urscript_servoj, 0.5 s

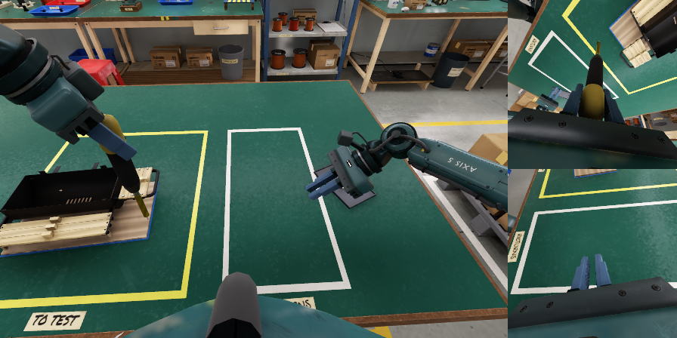R joints 53 52 -65 89 -68 64 -79, 476 -166 70, -2 73 -69, 99 12 10, 12. L joints 85 60 -62 122 97 -89 11, 411 181 284, 24 -31 -92, 79 61 0, 35. Torso joints 351. Base. Camera 111 -4 521, 70 -4 -71, -6 -100 0
servoj([0.9258, 0.9107, -1.1343, 1.5492, -1.1875, 1.1091, -1.3866]) # right
rq_move(228) # right
servoj([1.4835, 1.0397, -1.0742, 2.1301, 1.6858, -1.5526, 0.1878]) # left
rq_move(174) # left
set_torso([0.351])
set_base([0.000, 0.000, 0.0000])

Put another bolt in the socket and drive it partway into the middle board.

servoj([1.1197, 0.7846, -1.2503, 1.3636, -1.4505, 1.2761, -1.3629]) # right
servoj([1.3926, 1.3377, -1.0096, 2.0772, 1.6852, -1.5289, 0.0882]) # left
rq_move(255) # left
set_torso([0.358])
